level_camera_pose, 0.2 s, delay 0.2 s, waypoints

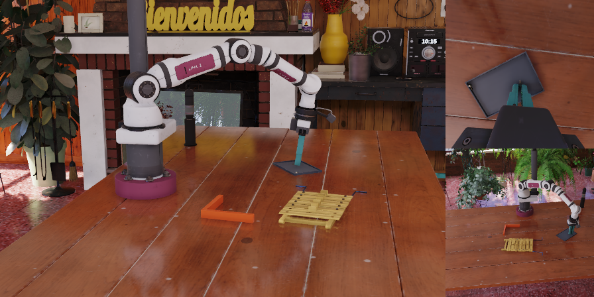R 233 498 1940, -14 99 2, 18 0 98, 6. Camera 514, 0 23 97, 100 1 0
R558624735486599502518500598006

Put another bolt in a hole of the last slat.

R558623735487599502517501599004
